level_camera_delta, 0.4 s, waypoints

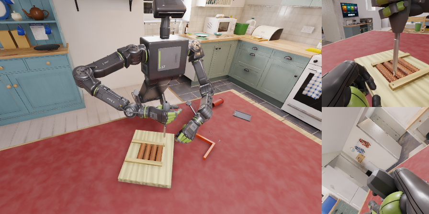R 91 424 584, 89 -2 45, 45 -4 -89, 0, tips 16 41 122, 17 68 124, 6 43 78, -10 38 74, -22 36 71. L 98 621 569, -64 77 -1, 27 24 93, 2, tips 18 -34 106, 18 -60 108, 7 -43 74, -10 -40 66, -22 -39 59. Base. Camera 681, 2 58 81, 100 -3 0

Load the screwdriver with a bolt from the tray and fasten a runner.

R501517495501502503501t500503499i500500500m500499495r500503491l501504489 L500500500500500500500t500500500i500500500m500500500r500500500l500500500
